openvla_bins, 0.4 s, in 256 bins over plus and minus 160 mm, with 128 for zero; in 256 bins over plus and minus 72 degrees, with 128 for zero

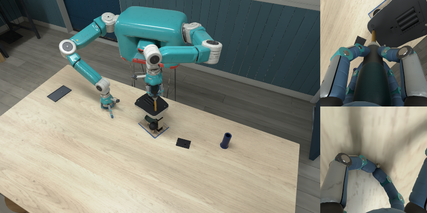R -350 13 1459, 1 68 74, -93 29 -25, 0, tips 0 -6 111, 96 0 109, 0 7 111, -96 0 108. L -28 -70 1042, 2 68 73, -80 -43 42, 22, tips 0 17 123, 16 0 123, 0 -19 122, -18 0 122. Base. Camera 1079, -1 -67 -74

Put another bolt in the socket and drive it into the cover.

128 128 128 128 128 128 0 128 129 127 125 128 131 128 126 126 132 128 131 128 128 128 128 128 128 15 128 128 128 128 128 128 128 128 128 128 128 128 128 128 128
